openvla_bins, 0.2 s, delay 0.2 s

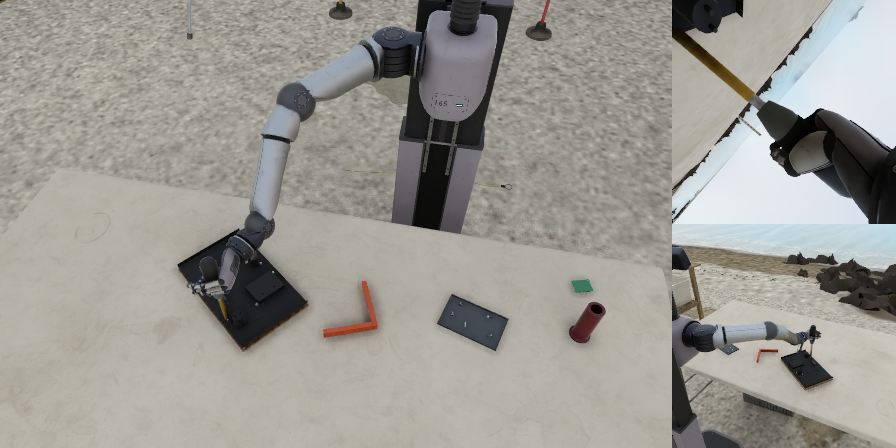R -306 145 1136, -93 37 -2, 30 72 -62, 0, tips 13 33 101, 17 38 104, 4 32 101, -11 38 103. Base. Camera 1125, -1 -65 -76

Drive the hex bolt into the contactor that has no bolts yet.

128 130 129 128 128 128 0 128 128 128 128 128 128 128 128 128 128 128 128 128 128 128
